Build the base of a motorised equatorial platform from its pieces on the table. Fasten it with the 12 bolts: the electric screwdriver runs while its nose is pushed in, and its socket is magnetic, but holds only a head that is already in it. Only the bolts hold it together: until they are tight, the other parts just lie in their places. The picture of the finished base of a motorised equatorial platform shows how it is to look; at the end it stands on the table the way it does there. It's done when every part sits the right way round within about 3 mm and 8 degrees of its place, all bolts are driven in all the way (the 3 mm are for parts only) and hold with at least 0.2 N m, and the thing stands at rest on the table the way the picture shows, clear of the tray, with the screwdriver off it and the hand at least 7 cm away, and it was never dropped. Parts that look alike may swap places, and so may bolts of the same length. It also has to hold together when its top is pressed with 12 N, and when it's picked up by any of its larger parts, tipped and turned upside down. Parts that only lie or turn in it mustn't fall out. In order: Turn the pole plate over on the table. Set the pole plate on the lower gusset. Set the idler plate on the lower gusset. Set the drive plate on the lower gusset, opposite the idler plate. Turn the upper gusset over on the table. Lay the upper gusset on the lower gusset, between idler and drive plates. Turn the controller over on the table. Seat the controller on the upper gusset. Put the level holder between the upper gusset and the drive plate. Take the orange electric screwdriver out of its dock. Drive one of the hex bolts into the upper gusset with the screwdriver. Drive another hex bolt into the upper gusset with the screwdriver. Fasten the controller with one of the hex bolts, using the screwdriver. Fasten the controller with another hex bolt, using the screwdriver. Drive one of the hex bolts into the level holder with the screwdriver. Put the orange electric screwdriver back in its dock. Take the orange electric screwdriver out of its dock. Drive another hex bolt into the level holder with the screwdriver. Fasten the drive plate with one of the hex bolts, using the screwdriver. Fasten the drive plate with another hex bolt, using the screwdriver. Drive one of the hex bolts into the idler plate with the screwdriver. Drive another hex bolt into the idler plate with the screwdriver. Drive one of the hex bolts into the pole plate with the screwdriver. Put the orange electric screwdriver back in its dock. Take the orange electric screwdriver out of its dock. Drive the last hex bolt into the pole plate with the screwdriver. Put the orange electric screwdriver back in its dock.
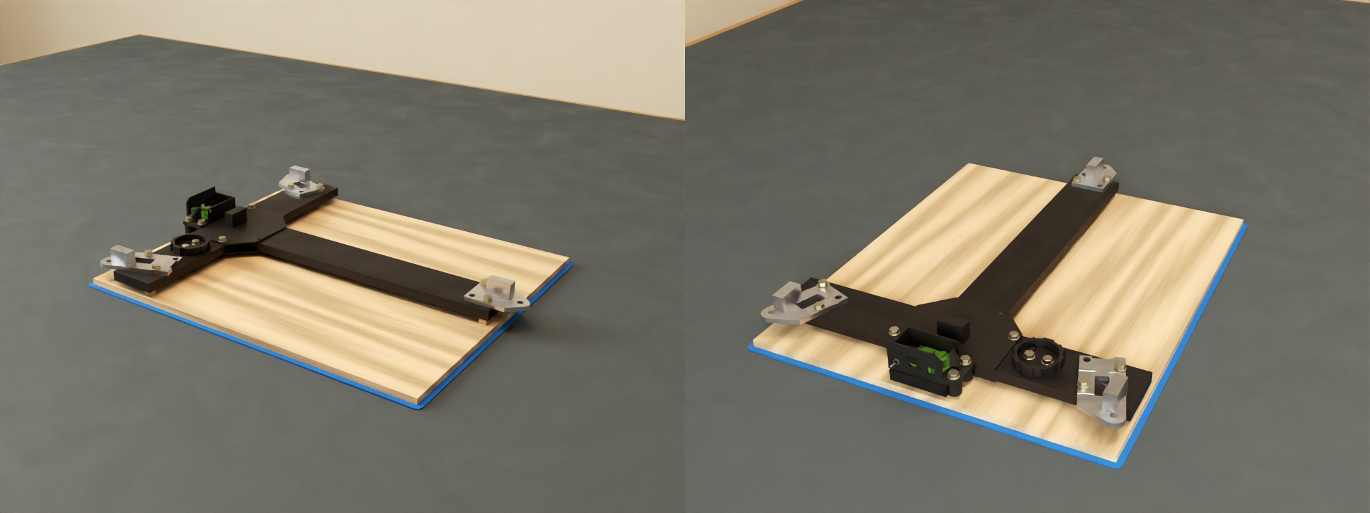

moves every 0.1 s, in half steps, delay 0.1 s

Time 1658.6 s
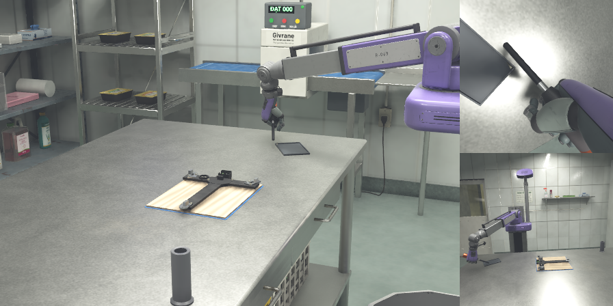C516 R555647852570567523430572503000t535565602i519532574m506529574r492526570l479527569e557588826

R516518530
R505510511
R501500502
Rt498505497m499499499
Rl504500481
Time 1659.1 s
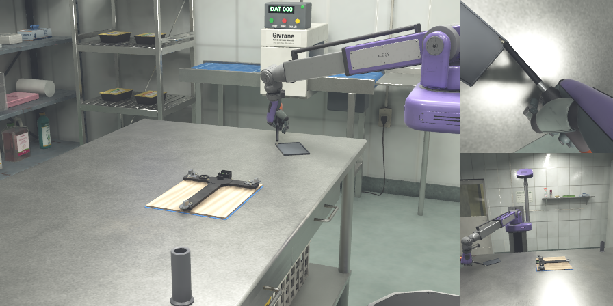C516 R560652860572567518432573503000t535565602i519532574m506529574r492526570l479527569e559592836

hold
Rt499504497
hold
R502496499
hold
Rt498504498i501498495m500501500r499503484
hold
Rm501501500
Rt498504499
Ri501499495
Rm500500499r500503484
hold
hold
Rt498504497
hold
hold
Rt498504497l503500481
hold
hold
Rm500499499
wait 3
Rm499500499
hold
hold
Rt499503499l504501481
hold
hold
Rm501501500
Ri500500495r501503484
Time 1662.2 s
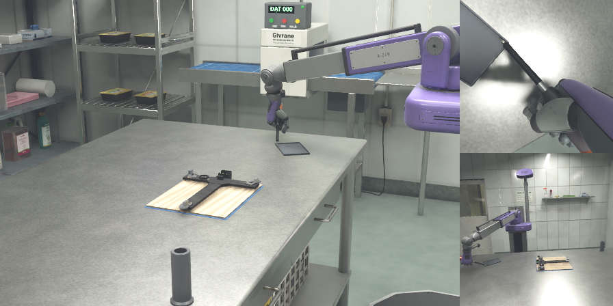C516 R560652860572567519432573503000t536565602i519531573m505529574r492525570l480527569e559592836

hold
Rt498504498m500500499l503500481
hold
hold
Ri501499496r500503484
hold
Rl503501482
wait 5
Rr499503484
hold
hold
Ri502499496
Rt498504497
hold
hold
hold
Ri501498496m500499499r500503484
hold
Rt498503499
hold
hold
hold
hold
Rm500500499
Ri500499495l504501481
Rm499501500
Rr501504484
hold
Rm500500499
hold
Rm501500499l503500482
Rr500503484
Ri501499496
hold
hold
hold
hold
Rr499503485
Ri502499496
hold
hold
hold
Ri501499495
hold
hold
Rm500499499r500504484
hold
hold
hold
hold
Rm500500499
Rl504501482
Rt499504497
hold
Rm500501499
Ri500499495
Rl503501482
Rt498503499
hold
hold
R502496499501502502500r500503484
R502498499i501499496m499500500
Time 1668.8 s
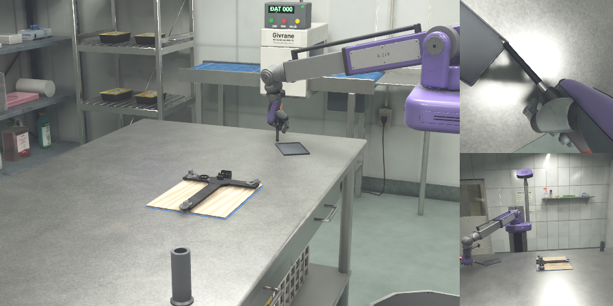C516 R560652860572567518432573503000t536565601i519531573m506529574r492526570l480527569e559592836

R502498495503502501500
R502498490
R505498487501502502500
R511498486501508502500m501500499
R516500483501514502500
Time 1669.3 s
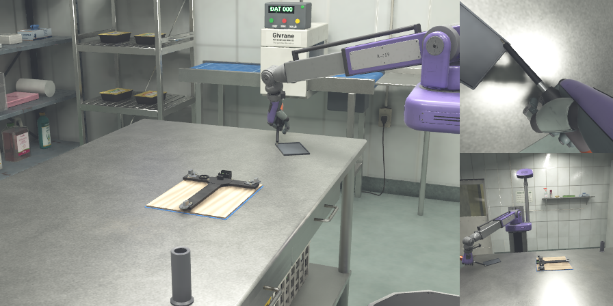C516 R560652858572567518432573506000t536565601i519531573m505529574r492526570l480527569e560592834

R520500482498518501500l503500482
R521502479498518501500
R516502477
R510502475500504500500
R506498475
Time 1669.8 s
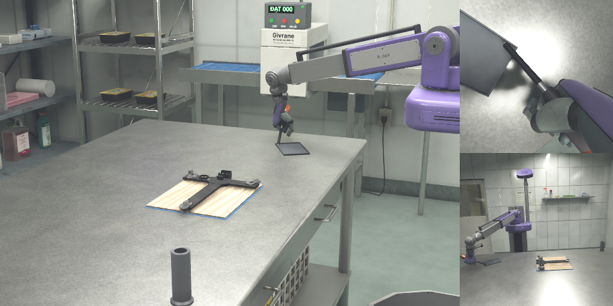C516 R565653852574567508433573514000t536565601i519531573m506529574r492526570l479527569e563593831

R506496475
R506496475501500502500m500499499
R505496473r501504484
R505496473
R505498473l503501482
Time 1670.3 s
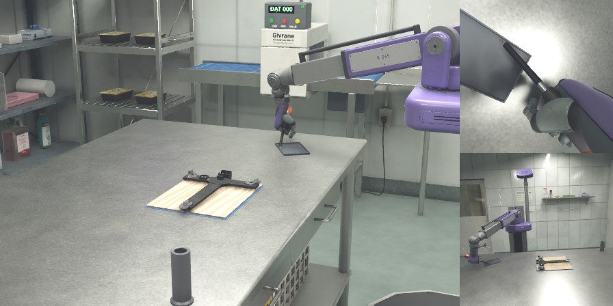C516 R566653845574567508433573515000t536565601i519531573m506528574r492526570l479527569e565593824

R505498473
R503496474
R502496472r500503484
R504496471m500501500
R505496473i502499496
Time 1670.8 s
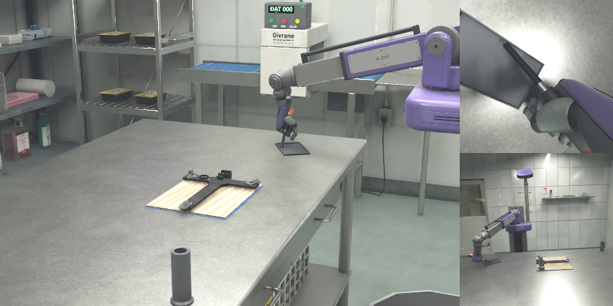C516 R567653838574567508433573515000t536565601i519531573m506528574r492526570l480527569e566592818

R505498473
R505498473t498503498
R505498473i501499496
R505498473r499503484
R505498473m500500499l504501482
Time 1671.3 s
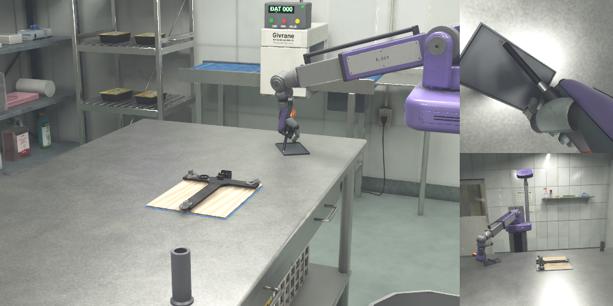C516 R568653831574567508433573515000t536565601i519531574m506529574r492526570l480527570e568592811

R506496475
R506496475
R505496478t498503499
R502496486l503500482
R502496495l504500482
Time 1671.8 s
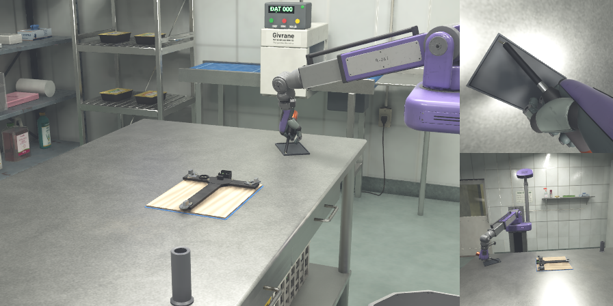C516 R569653825574567508433573515000t536565601i519531574m506529574r491526570l480527570e570592805

Ri500499496l503500482
R502496504r500503484
R501494506l504500482
R501492506m500499499
R502492504
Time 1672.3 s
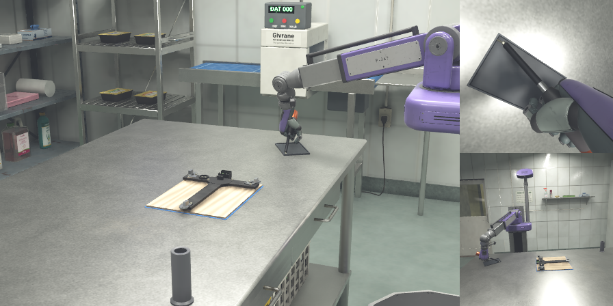C516 R569653825574567508433573515000t536565602i519532573m506529574r492526570l479527569e570592805

Rl503500482
Rt498504498
hold
Ri501499496r501504484
Rm500500499
hold
hold
Rm500501499
Rr500503484l504501482
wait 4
Rl503500482
hold
Rr499503484
hold
hold
Rm500499500
hold
hold
hold
Rr500504484
Ri502498496
hold
Rm500501499
hold
hold
Ri501499496
hold
hold
Rr500503484
hold
hold
Ri500499495
Rm500500499
hold
hold
hold
Rm500499499r501504484
hold
Ri501499496l504501483
hold
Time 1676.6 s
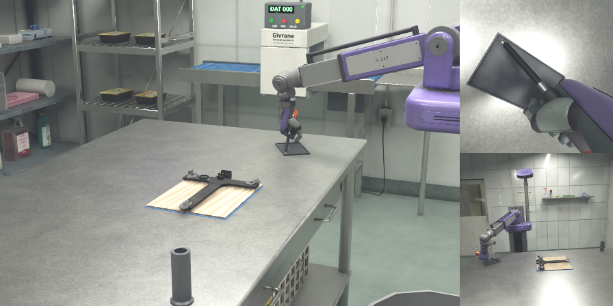C516 R569652826574567508433573515000t536565602i519531573m505529574r492526570l479527570e570591806

hold
Rr500503484
Rm500500499
hold
hold
Rm500501499
hold
hold
Rr499503484l503500483
hold
Ri502499496
hold
hold
hold
hold
Ri501499496r500503484
hold
Rm500499500
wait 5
Rr501503484
Rt499503498i500499496m500501499
hold
hold
hold
R497498504502494504500
R490498507501488506500r500503484
R482500509502480508500
R476500509501474511500
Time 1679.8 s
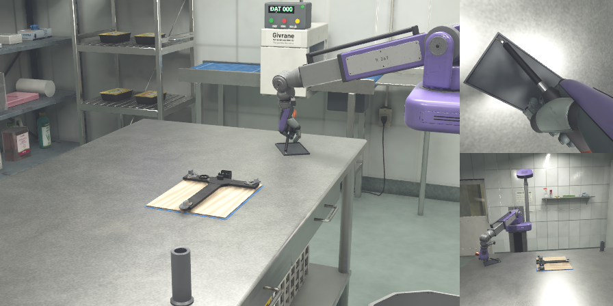C516 R568653827572568513430571511000t536565601i519531574m505529574r492526570l479527570e570591806

R473500508502472513500
R473498508502470514500t498503499m500500499
R472498507502470514500
R469498506502470514500r499503484
R469498504502470514500i501499496
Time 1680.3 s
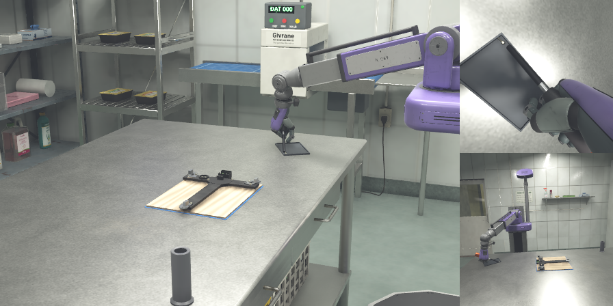C516 R559653830558575531423563491000t536565602i519531573m505529574r492526570l480527569e569591805

R470496501502470514500
R473496499503474512500t498504498m500499499
R479496499502480510500
R488498497501490506500
R497502495l504501483
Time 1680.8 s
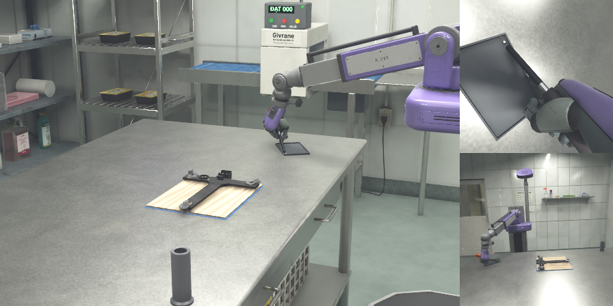C516 R552654831541579545422556473000t536565602i519531573m505528574r492526570l479527569e570590804

hold
R501502497501502502500
hold
R501502497
R501500497r500503483l503500484
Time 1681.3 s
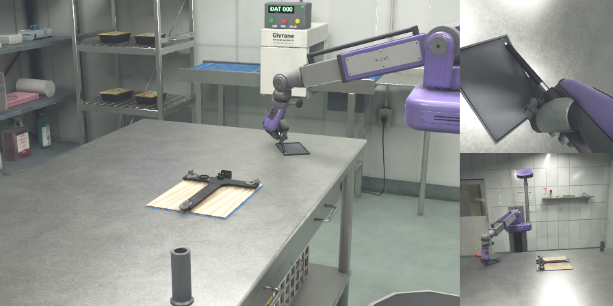C516 R552654830540580544422555471000t536565602i519531573m505528574r492526570l480527569e570591803

R501500497m500500499
R503498496505506496500
R507498497506510488500m500501500r499503483
R508496498507512483500
R510496498508514480500
R509496496508514480500
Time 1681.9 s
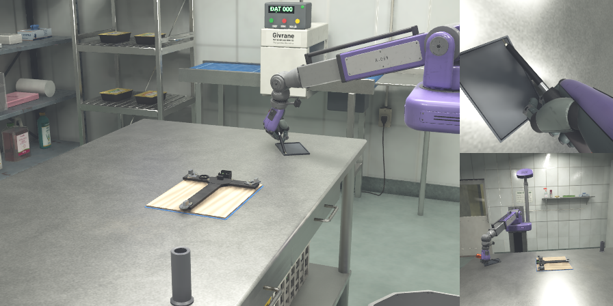C516 R553654829548577543425561476000t536565602i519531573m505529574r492526570l479527569e567591803

R509494496508514480500m500500499
R509494496510514480500
R508496494509514478500t498504497
R508496494508512479500
R508494494510512480500
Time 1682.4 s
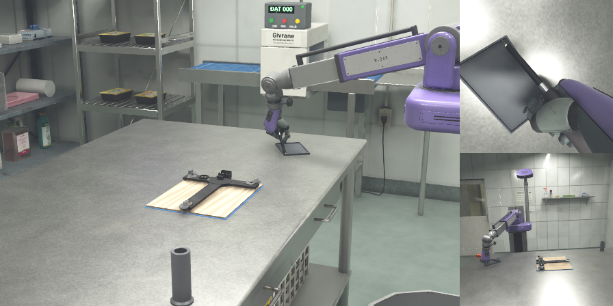C516 R556652829566565539435575486000t536565602i519531573m505529574r492526570l479527569e559592802

R508494494510512480500
R508494494508512480500
R505494496507508486500m500499499
R503492496r500503482
R502490499t498503499
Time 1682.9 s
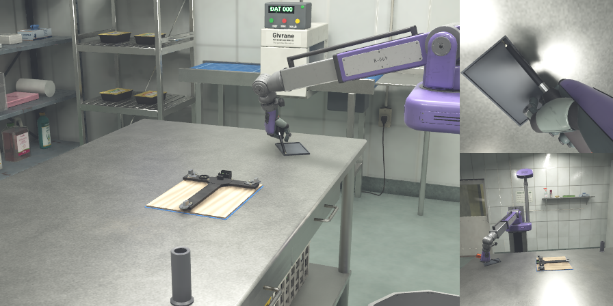C516 R558650828579552534447584495000t536566601i519531573m505529574r491526570l479527569e552594802

R502490499
R501492502
R501494506
R502496508503500501500
R500496509
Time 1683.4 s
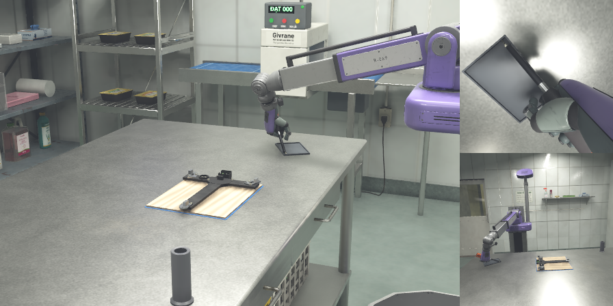C516 R558649828579550535448585496000t536565602i519532573m505528574r492526570l479527569e551593802

Rm500500499
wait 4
Rm501501500
hold
hold
Rm500500499
Rl504501485
hold
hold
Rm499500499
hold
Ri501499497
Rl503501484
Rr499503481l503501485
Rm500499499
hold
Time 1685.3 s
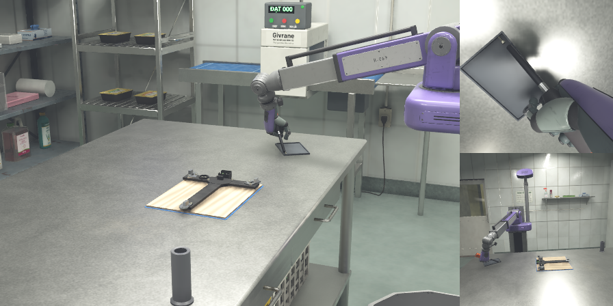C516 R557649830579550535448585497000t536565602i519531573m505529574r491526570l479527569e551593802

Rl503501484
Rl503500485
hold
Rm501500499l503501484
hold
hold
Rt498502499
Rr500503481
hold
hold
hold
hold
Rm499501500
hold
Rt498503499
hold
hold
Rl503500484
hold
hold
Rm501499499
hold
Rt498503498
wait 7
Rm499500499l503501483
hold
hold
hold
hold
hold
hold
Rm501501499
Ri501498497
hold
hold
hold
hold
Rm500499500
Ri501499497
hold
hold
hold
hold
Ri501500496m499500499
Rr499502481
hold
hold
hold
hold
Rm501500499
Rl504500482
R501498502497498504500i500499497
R501500502496494511500
R498502501495490518500t498503498r500503481
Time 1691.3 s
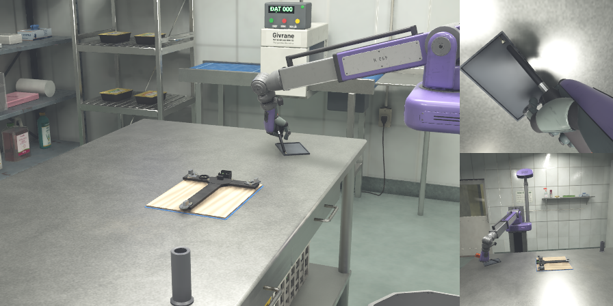C516 R557649830578551536447585495000t536565602i519532573m506529574r491525570l479527569e551593803

R498502501493486523500l503500483
R498502501491484528500l504501483
R498504501490484531500m500501499l504500483
R496504502490482531500i501499497
R494504501490482531500
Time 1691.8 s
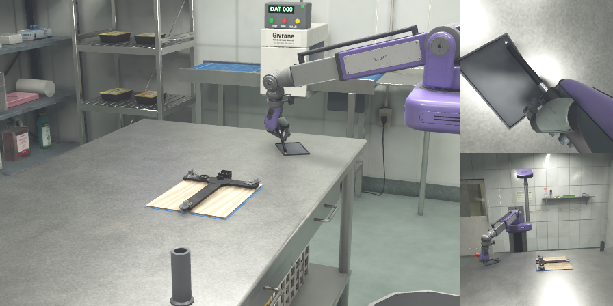C516 R556651830559569540431570482000t536566601i519532573m506529574r492525570l480527569e562590803

R494504501490482531500
R493504499490482531500r500503482l503500483
R493504499490482531500l504501483
R493502499490482531500
R493502499491484528500m499499500l503501483
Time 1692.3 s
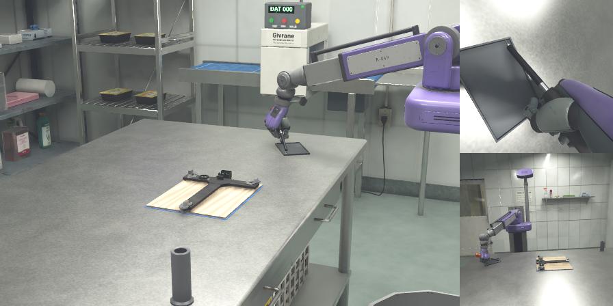C516 R552654830531585541420547464000t536566601i519532573m506529574r492525570l480527569e574590806

R495502498492486526500
R496500497495490518500
R497500495498494510500t498502499m500500499
R499502494r499503482
R502504495498500501500
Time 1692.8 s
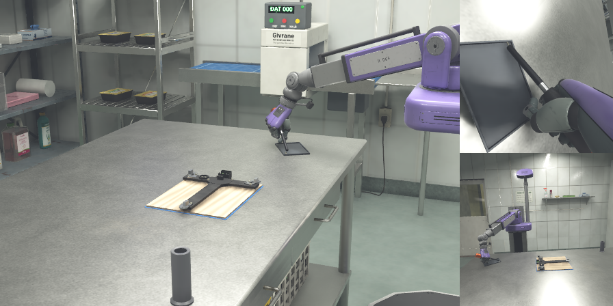C516 R550655829514591540417532454000t536566601i519532573m505529574r492525570l479527569e581592808

Rl503501484
R503500496m501500499l503500484
R502498495l503501484
R502496495
R503496496501502497500r500503482
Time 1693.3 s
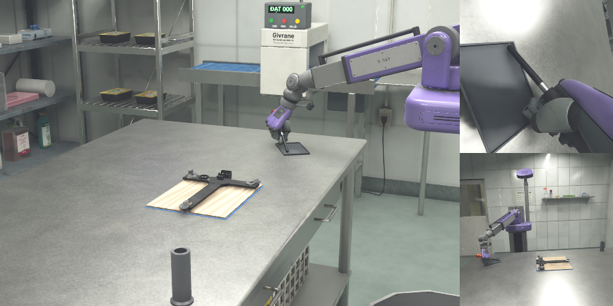C516 R550656828514591539417532454000t536565601i519532573m506529574r492525570l479527569e581593808

R505496497502506490500i501498497
R508496498501510484500
R510496498502512481500
R510494498502512481500
R510492498502512481500t498503499
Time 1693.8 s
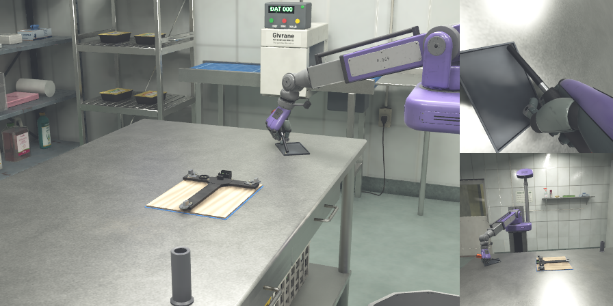C516 R552656828527588539418543461000t536565601i519531574m506529574r492525570l479527569e578592806

R508492498502514481500i501499497
R508494498502514481500
R510494498502512481500
R510494498501512479500m499500499r500503483
R509494496502512481500
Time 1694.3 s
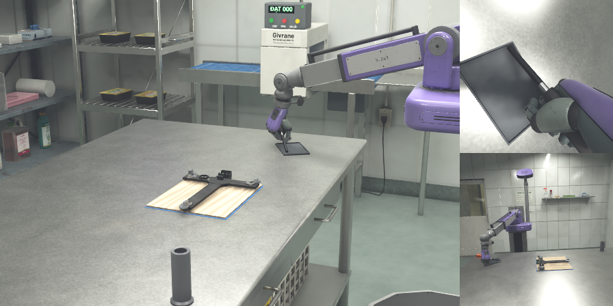C516 R555655828547580536423558472000t536565602i519531574m506529574r492525570l479527569e571591805

R507494497502512481500i501500497
R507492497501510484500
R504488498
R502486499
R501488502m501500500
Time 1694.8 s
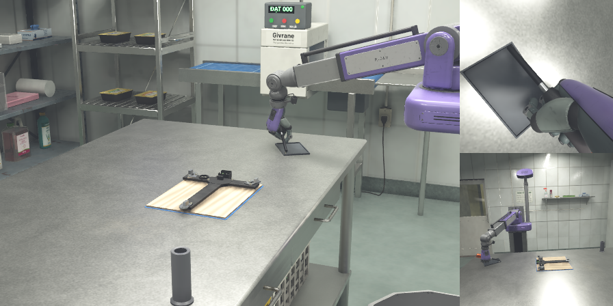C516 R557653827560573533429567478000t536565602i519532574m505529574r492525570l479527569e565591805

R500490504r499503483
R499494507
R500496509
R502496508
R501496506
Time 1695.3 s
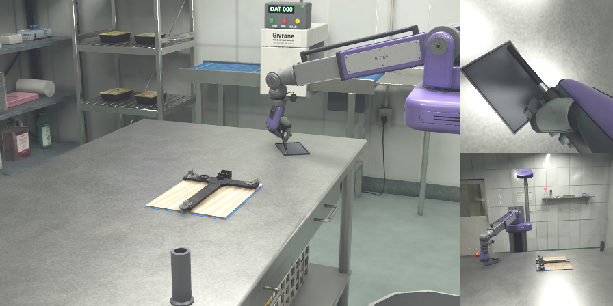C516 R557652829560573533429567478000t536565602i519532574m506529574r492525570l479527569e564590806

Ri500499496
Rm500501499r500503483
hold
hold
hold
Ri501499497
Rm499500499
hold
Rm500499499
Rl503501485
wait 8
Rr500503484
hold
hold
hold
hold
Ri501498497
hold
hold
Rr499503484
hold
Rl504501484
Ri501499497m500501500
hold
hold
hold
Rm500500499
hold
Rm500499499
Ri501500496l503501484
Rr500503483
hold
hold
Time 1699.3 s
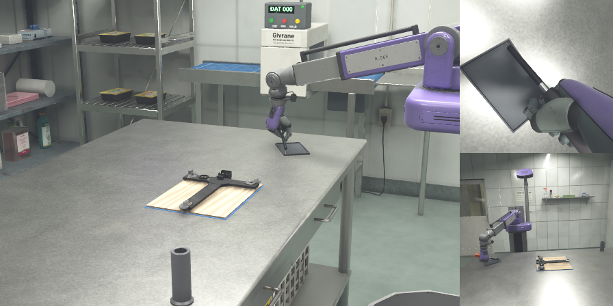C516 R557652829560573533429567478000t536565602i519532574m505529574r492526570l479527569e564590807

hold
Ri501499497
hold
hold
Rt498502499
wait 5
Rl502500484
hold
Rl502500485
Rm500500499
Rl503500485
hold
hold
Rl503500484
hold
Ri501498497
hold
hold
hold
Rm501501499
Rt498503498
Ri501499496l504501484
Rm500500499
hold
Rl503500484
hold
Ri500500497m499500499
hold
Rm499499499
hold
Ri501499497
hold
Rm501500499
hold
hold
hold
R503492501
R503486507
R505478511
R507472510
